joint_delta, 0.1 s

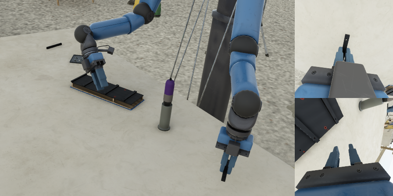R joints -4 20 68 44 -85 2, 555 -25 92, 0 69 -72, 0 72 69, 30. L joints 42 30 60 3 -89 -8, 477 564 68, 3 -3 -100, 56 -83 4, 10. Torso joints 725. Base. Camera 1216 1036 735, -57 -67 -48, -79 60 9

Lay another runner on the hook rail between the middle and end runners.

R500500499500500500500 L460480548540466518490 B500500500
